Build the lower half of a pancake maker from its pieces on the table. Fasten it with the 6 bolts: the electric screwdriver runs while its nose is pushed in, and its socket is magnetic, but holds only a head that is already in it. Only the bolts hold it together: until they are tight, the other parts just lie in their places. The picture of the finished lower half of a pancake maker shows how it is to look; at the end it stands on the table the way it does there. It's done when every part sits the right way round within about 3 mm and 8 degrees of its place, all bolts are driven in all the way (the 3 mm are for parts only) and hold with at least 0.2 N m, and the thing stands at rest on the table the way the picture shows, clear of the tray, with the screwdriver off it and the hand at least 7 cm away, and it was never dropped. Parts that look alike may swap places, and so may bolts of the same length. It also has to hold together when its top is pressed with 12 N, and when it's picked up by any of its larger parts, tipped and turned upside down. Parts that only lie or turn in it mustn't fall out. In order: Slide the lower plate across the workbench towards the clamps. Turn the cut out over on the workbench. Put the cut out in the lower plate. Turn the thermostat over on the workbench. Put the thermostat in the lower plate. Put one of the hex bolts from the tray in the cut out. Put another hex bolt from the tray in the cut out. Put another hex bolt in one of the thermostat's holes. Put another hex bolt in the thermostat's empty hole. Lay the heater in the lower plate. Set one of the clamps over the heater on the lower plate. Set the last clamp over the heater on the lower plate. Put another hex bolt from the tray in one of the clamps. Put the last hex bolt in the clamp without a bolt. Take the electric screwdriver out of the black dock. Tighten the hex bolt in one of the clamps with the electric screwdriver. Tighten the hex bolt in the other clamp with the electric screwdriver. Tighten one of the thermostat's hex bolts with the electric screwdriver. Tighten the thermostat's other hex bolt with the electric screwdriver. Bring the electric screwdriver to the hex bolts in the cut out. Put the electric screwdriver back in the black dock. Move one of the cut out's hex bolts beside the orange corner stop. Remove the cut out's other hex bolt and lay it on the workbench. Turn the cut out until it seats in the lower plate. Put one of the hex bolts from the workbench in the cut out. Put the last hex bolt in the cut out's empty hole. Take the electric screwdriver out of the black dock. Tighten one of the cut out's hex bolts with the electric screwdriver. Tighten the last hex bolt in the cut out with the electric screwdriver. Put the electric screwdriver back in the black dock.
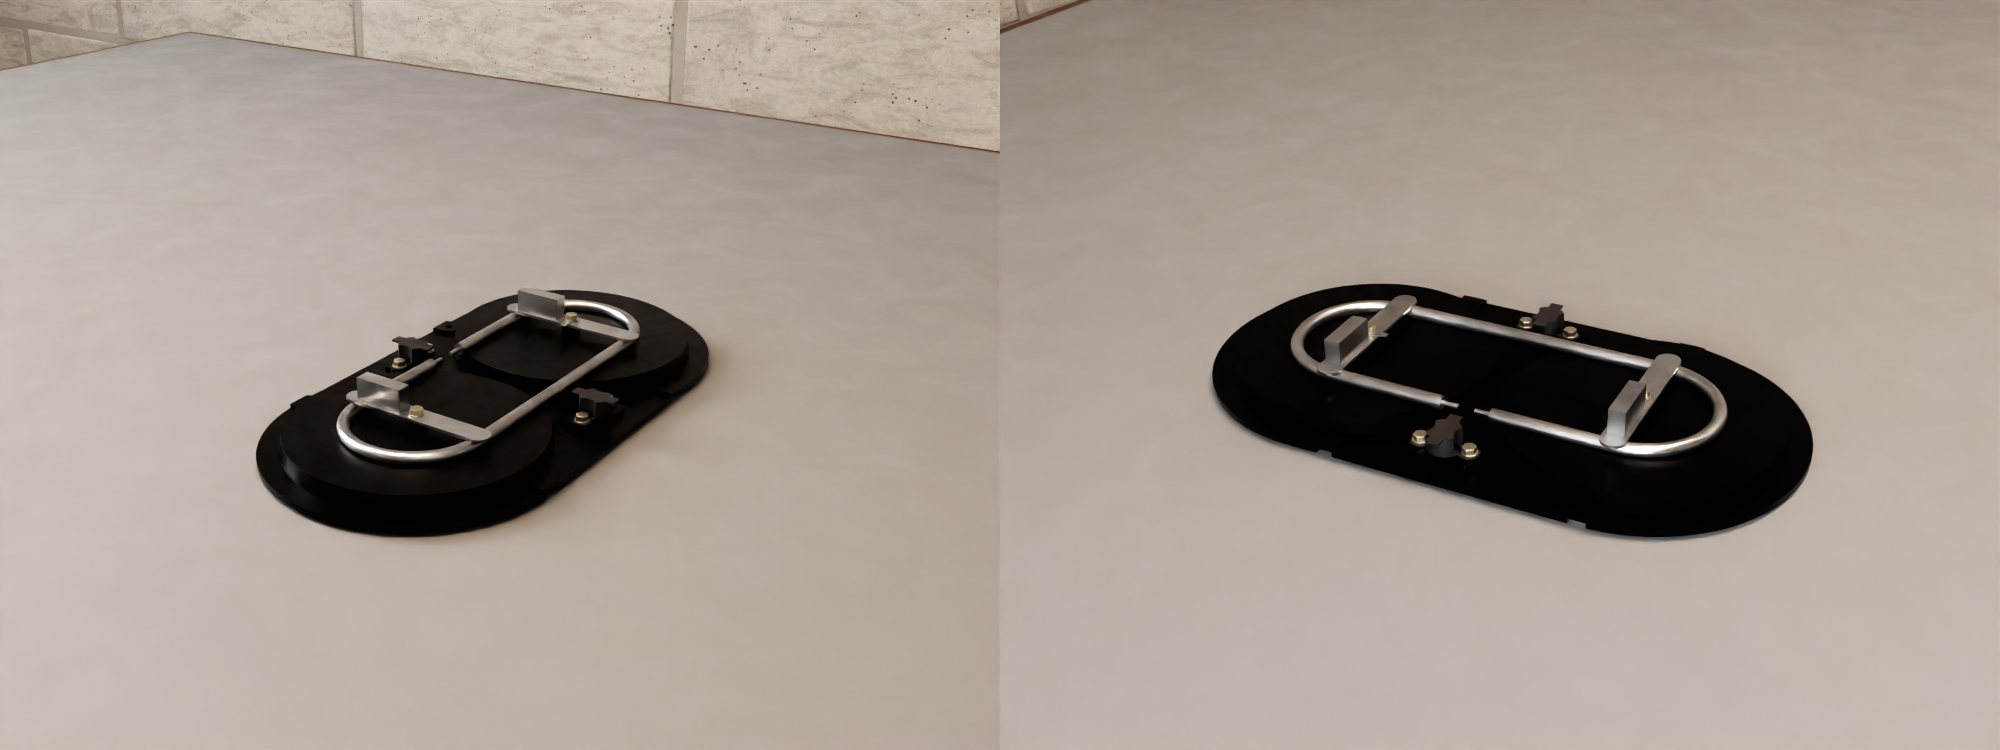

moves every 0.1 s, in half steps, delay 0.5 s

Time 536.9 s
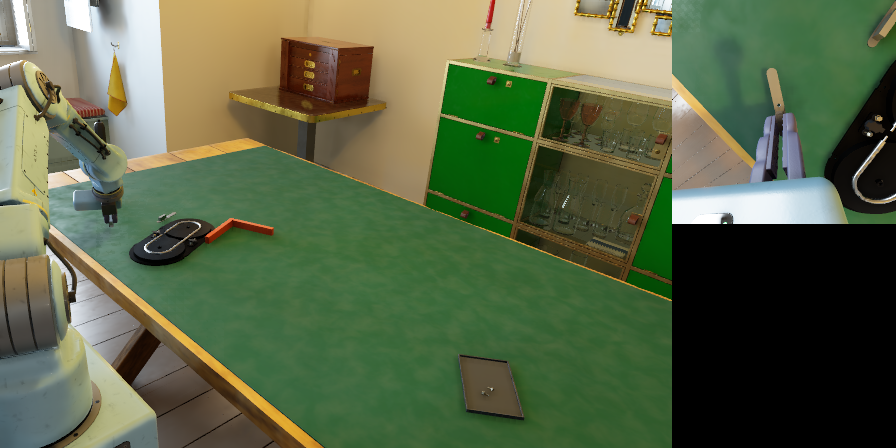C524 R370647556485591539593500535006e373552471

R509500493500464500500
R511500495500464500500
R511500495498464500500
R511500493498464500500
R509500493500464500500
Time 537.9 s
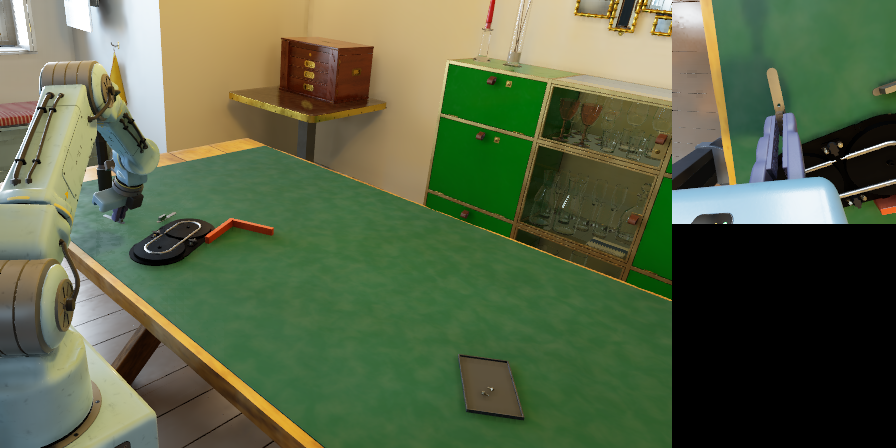C524 R375644553463591520549500587006e396550477

R511498493500464500500
R511500493498464500500
R509500495498464500500
R509500495500464500500
R509500493500464500500
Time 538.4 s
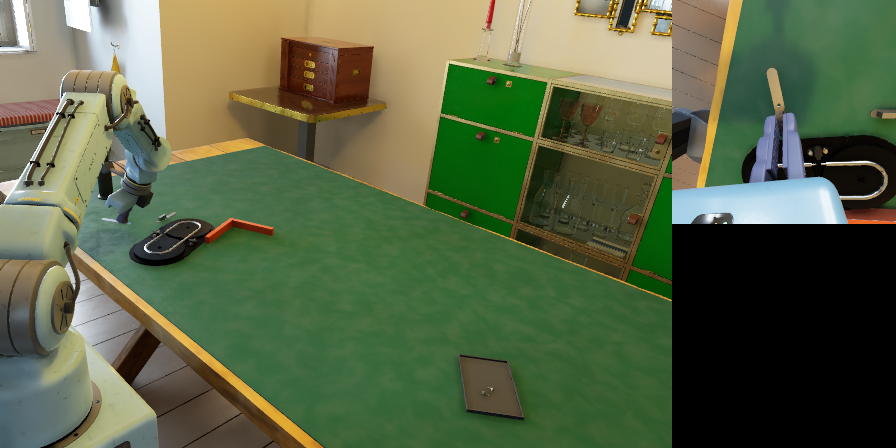C524 R378644551459591507517500599006e402554479

R509500495500464500500
R511500495500464500500
R509500495500464500500
R509498495500464500500
R509500493500464500500
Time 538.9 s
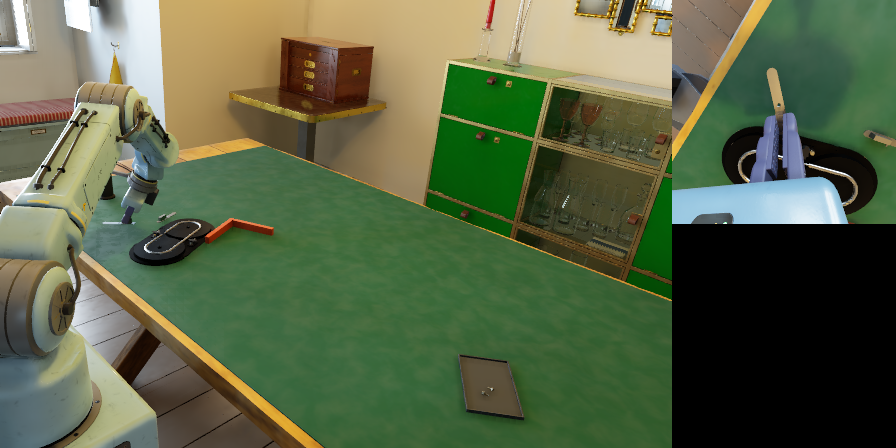C524 R381644550459591491479500598006e406560482

R511500493500464500500
R509500495500464500500
R509500495500464500500
R509500495500464500500
R509500495498464500500
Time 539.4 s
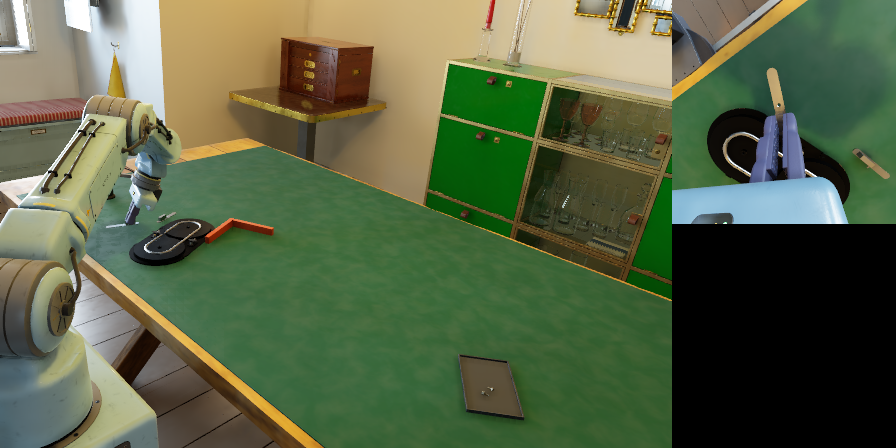C524 R384644548464591478446500584006e407567484

R509500493500464500500
R509500493500464500500
R509498493500466500500
R509500495500464500500
R509500493500464500500
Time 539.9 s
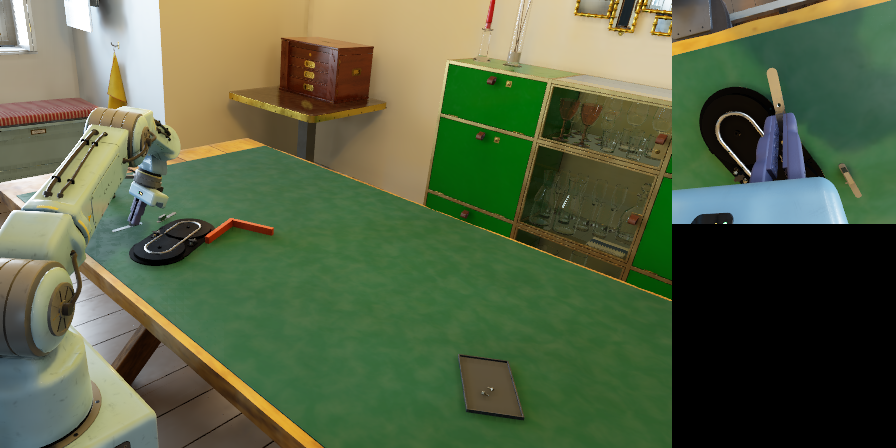C524 R386644547473591468423499564006e406572486

R509500493500464500500
R511500493500464500500
R511500495500464498500
R509500495500464498500
R509498495500462500500
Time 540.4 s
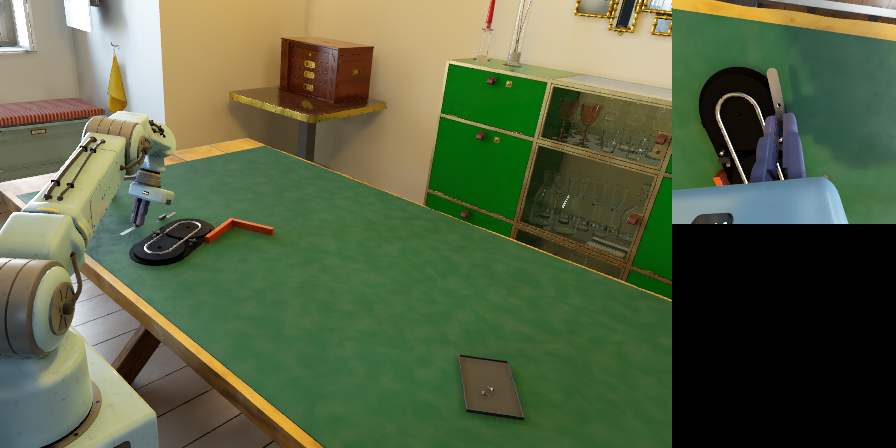C524 R389643545486591460405499530006e403577487

R509498495500464500500
R509500493500464500500
R509500493500464500500
R511498495500464500500
R509498495500464500500
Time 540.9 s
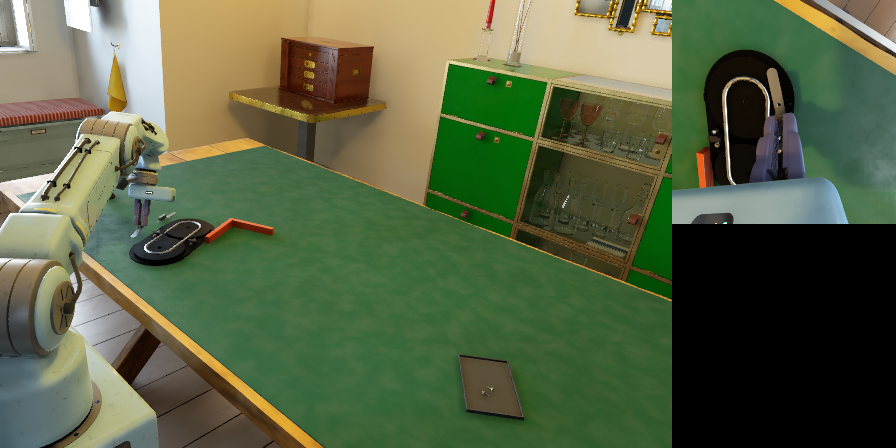C524 R391644543500591458400500499006e401576486

R509498495500464500500
R509498495500464500500
R511500493500464500500
R509500493500464500500
R509500493500464500500
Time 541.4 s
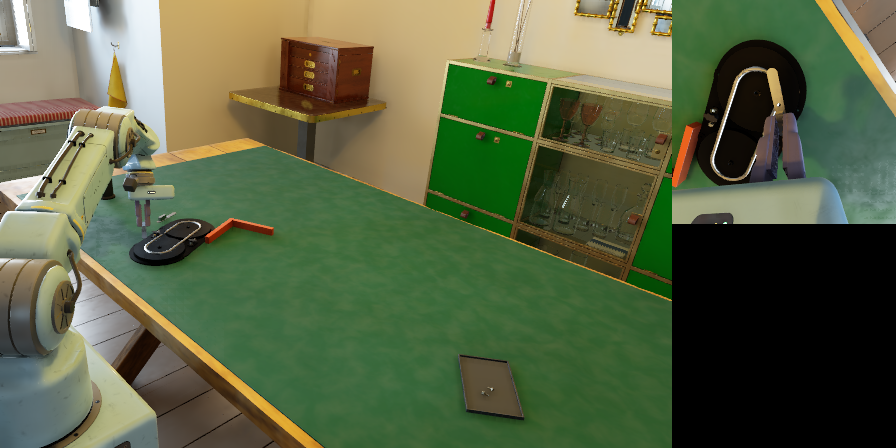C524 R394643542514591460406499465006e399572485

R509498495502464500500
R511498495502464500500
R511498493500464498500
R509500493500464500500
R509502495500464500500
